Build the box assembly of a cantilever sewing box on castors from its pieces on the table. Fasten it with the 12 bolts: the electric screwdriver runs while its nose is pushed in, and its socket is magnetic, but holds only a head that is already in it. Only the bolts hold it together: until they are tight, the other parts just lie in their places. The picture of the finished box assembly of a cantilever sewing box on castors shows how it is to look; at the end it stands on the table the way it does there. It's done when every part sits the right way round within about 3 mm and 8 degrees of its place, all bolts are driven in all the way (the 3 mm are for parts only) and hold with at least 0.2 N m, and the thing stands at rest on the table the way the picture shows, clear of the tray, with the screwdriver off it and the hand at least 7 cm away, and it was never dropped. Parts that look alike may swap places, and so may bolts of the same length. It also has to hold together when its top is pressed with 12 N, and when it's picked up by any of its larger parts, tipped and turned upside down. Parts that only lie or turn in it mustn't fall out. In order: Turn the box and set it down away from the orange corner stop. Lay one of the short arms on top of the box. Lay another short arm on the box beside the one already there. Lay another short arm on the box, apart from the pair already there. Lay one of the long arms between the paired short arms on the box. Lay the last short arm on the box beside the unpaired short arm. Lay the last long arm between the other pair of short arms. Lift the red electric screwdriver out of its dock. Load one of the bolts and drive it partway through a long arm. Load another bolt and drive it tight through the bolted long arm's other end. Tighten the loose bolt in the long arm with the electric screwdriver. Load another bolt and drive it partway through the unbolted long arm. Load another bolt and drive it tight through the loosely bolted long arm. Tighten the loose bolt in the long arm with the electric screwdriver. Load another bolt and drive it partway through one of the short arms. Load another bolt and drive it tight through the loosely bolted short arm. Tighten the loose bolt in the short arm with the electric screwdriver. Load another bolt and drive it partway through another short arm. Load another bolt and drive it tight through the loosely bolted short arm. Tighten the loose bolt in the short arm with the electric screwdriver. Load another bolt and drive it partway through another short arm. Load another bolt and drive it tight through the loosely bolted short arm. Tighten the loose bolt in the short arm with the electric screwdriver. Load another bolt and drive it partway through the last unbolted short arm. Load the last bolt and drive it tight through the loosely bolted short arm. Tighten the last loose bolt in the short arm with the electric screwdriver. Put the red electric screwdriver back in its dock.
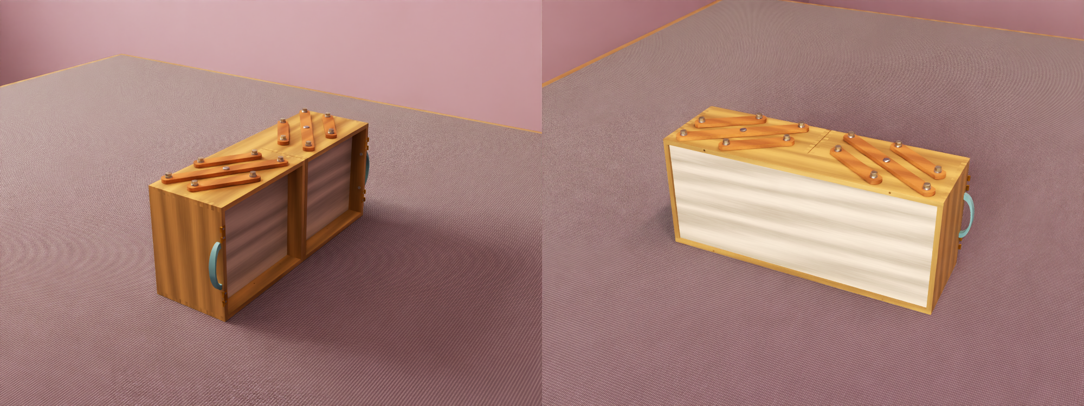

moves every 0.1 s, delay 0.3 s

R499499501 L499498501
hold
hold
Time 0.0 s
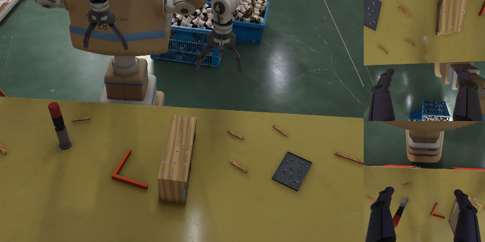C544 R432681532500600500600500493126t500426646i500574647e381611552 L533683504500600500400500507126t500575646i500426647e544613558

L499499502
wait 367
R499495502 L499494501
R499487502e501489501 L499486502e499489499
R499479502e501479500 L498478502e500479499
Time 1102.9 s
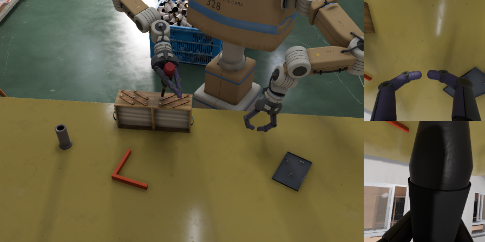C544 R492684471516535408598507520000t500524642i500531657e445656581 L570731473474596492596527509010t500514630i500487631e639655484

R503474480487496493500t513533466i488438477 L536520482501476489500
R503475482487496493500t513533466i488438477 L530519484500479490500
R503480486490497495500t513533466i488438477 L521517491500485493500
R502486491493498497500t513533466i488438477 L510511497500493497500
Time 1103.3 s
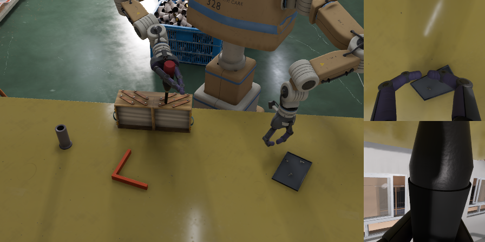C544 R493674462522517404597501523000t500524642i500531657e448659579 L588740464494600493588509548010t500514630i500487631e639652483

R501490496496499498500t513533466i488438477 L504505500499497499500
Rt513533466i488438477 L501501501
Rt513533466i488438477
Rt513533466i488438477
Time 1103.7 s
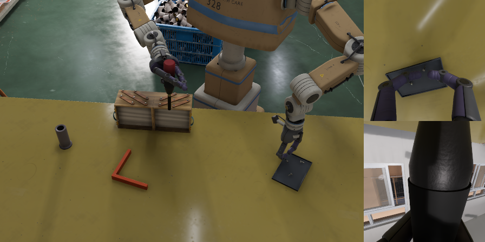C544 R495665455527501404596498527000t500524642i500531657e453661575 L597747459505600494575500566010t500514630i500487631e637654483

Rt513533466i488438477
Rt513533466i488438477
Rt513533466i488438477
Rt513533466i488438477
Rt513533466i488438477
Rt513533466i488438477
Rt513533466i488438477
Rt513533466i488438477
Rt513533466i488438477
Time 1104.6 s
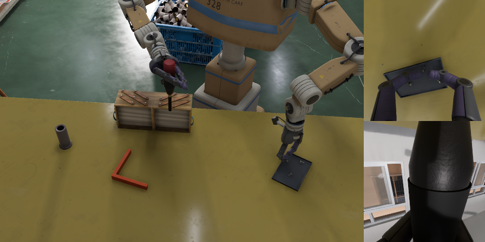C544 R495665454528499404596497528000t500524642i500531657e454662575 L597748459505600493575500566010t500514630i500487631e637655483

Rt513533466i488438477
Rt513533466i488438477
Rt513533466i488438477
Rt513533466i488438477
Rt513533466i488438477
Rt513533466i488438477
Rt513533466i488438477
Rt513533466i488438477
Rt513533466i488438477
Rt513533466i488438477
Rt513533466i488438477
Rt513533466i488438477
Rt513533466i488438477
Rt513533466i488438477
Rt513533466i488438477
Rt513533466i488438477
Rt513533466i488438477
Rt513533466i488438477
Rt513533466i488438477
Rt513533466i488438477
Rt513533466i488438477
Rt513533466i488438477
Rt513533466i488438477
Rt513533466i488438477
Rt513533466i488438477
Rt513533466i488438477
Rt513533466i488438477
Rt513533466i488438477
Rt513533466i488438477
Rt513533466i488438477
Rt513533466i488438477
Rt513533466i488438477
Rt513533466i488438477
Rt513533466i488438477
Rt513533466i488438477
Rt513533466i488438477
Rt513533466i488438477
Rt513533466i488438477
Rt513533466i488438477
Rt513533466i488438477
Rt513533466i488438477
Rt513533466i488438477
Rt513533466i488438477
Rt513533466i488438477
Rt513533466i488438477
Rt513533466i488438477
Rt513533466i488438477
Rt513533466i488438477
Rt513533466i488438477
Rt513533466i488438477
Rt513533466i488438477
Rt513533466i488438477
Rt513533466i488438477
Rt513533466i488438477
Rt513533466i488438477
Rt513533466i488438477
Rt513533466i488438477
Rt513533466i488438477
Rt513533466i488438477
Rt513533466i488438477
Rt513533466i488438477
Rt513533466i488438477
Rt513533466i488438477
Rt513533466i488438477
Rt513533466i488438477
Rt513533466i487438477 L500499502
Rt513533466i487438477 L500502502
Rt513533466i487438477 L500506501
Rt513533466i487438477 L500508501
Rt513533466i487438477 L500508501
Rt513533466i487438477 L500506502
Rt513533466i487438477 L500505502
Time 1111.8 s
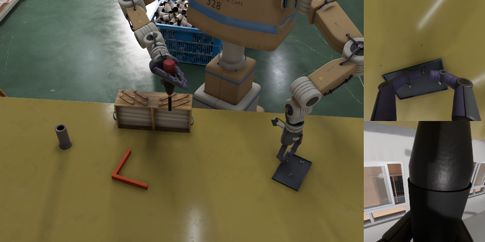C544 R495665454528499404596497528000t500524642i500531657e454662575 L598750459505600493575500566010t500514630i500487631e637655483

Rt513533466i487438477 L500504502500500500500
Rt513533466i487438477 L500503501
R500498501t513533466i487438477
Rt513533466i487438477 Lt500495500i500504501
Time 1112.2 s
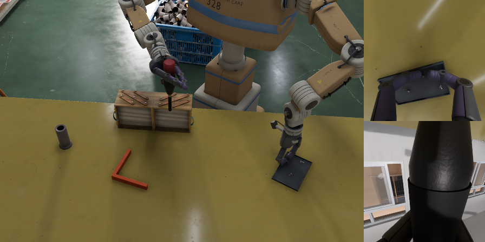C544 R495665454528499404596497528000t500524642i500531657e454662575 L598753459505600494575500566009t500514630i500487631e636657483

Rt513533466i487438477 L500499502
Rt513533466i487438477 L500498502i500504501
Rt513533466i487438477 Lt500496500i500504500
Rt513533466i487438477 Lt500496500i500504500
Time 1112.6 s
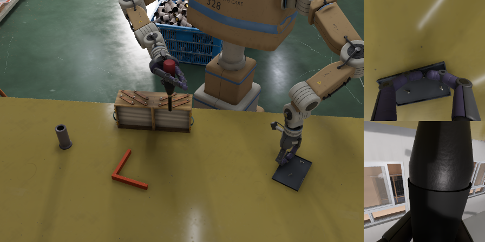C544 R495665454528499404596497528000t500524642i500531657e454662575 L598754459505600494575500566005t500511630i500490630e636658483

Rt513533466i487438477 Lt500498500i500501500
Rt513533466i487438477 L500499502t500500498i500503498
Rt513533466i487438477 L500499502
Rt513533466i487438477 Lt500499499i500504498
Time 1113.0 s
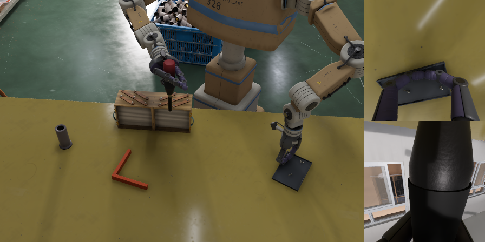C544 R495665454528499404596497528000t500524642i500531657e454662575 L597754459505600494575500566000t500507630i500493631e636657483

Rt513533466i487438477 Li500503499
Rt513533466i487438477
Rt513533466i487438477
Rt513533466i487438477
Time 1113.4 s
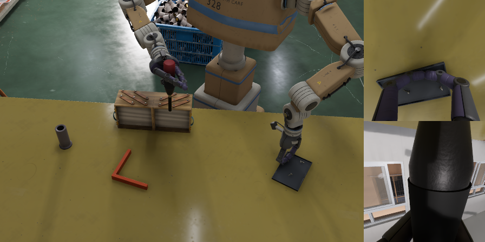C544 R495665454528499404596497528000t500524642i500531657e454662575 L597754459505600494575500566000t500508629i500494630e636658483

Rt513533466i487438477
Rt513533466i487438477
Rt513533466i487438477 Le502524507
Rt513533466i487438477
Rt513533466i487438477
Rt513533466i487438477
